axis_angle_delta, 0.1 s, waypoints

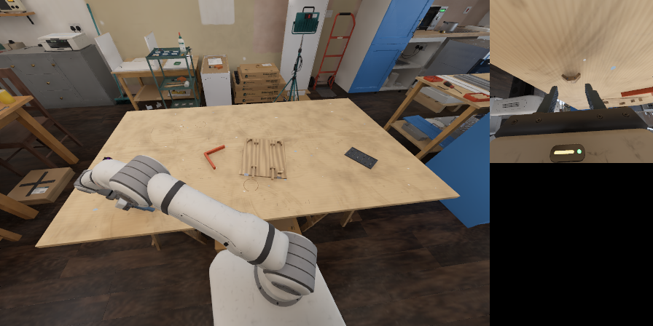R 429 422 41, -16 -69 -71, 97 -24 0, 53. Base. Head -14 48. Camera 0 130 675, 65 -17 -74, -25 -97 0

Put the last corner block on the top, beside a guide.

position: 0.1 -0.2 -1.2; rotation: 0.97 -0.22 -0.04 0.3
base: 0.0 0.0 0.0
head: 0.8 0.2
